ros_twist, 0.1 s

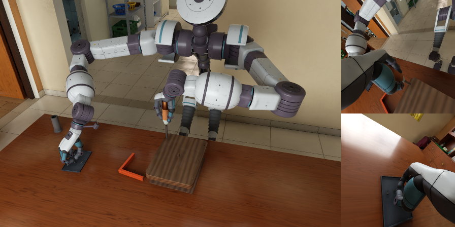R 713 -502 16, 0 0 -100, 90 -43 0, 0, tips 24 44 133, 27 73 135, 9 55 92. L 515 -79 223, 6 4 -100, 58 81 6, 25, tips 22 -34 153, 33 -80 154, 9 -78 154. Base. Camera 1537 259 971, -79 -24 -56, -28 96 -2

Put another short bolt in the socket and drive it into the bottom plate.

right_twist: {linear: {x: 0.008, y: 0.014, z: -0.031}, angular: {x: 0.00, y: 0.02, z: 0.08}}
right_gripper: {position: 0.000}
right_thumb: {thumb_x: 0.000, thumb_y: 0.000, thumb_z: 0.000}
right_index: {index_x: 0.000, index_y: 0.000, index_z: 0.000}
right_middle: {middle_x: 0.000, middle_y: 0.000, middle_z: 0.000}
left_twist: {linear: {x: 0.011, y: -0.055, z: 0.160}, angular: {x: 0.00, y: 0.00, z: 0.00}}
left_gripper: {position: 0.009}
left_thumb: {thumb_x: 0.000, thumb_y: 0.000, thumb_z: 0.000}
left_index: {index_x: 0.000, index_y: 0.000, index_z: 0.000}
left_middle: {middle_x: 0.000, middle_y: 0.000, middle_z: 0.000}
cmd_vel: {linear: {x: 0.000, y: 0.000}, angular: {z: 0.00}}
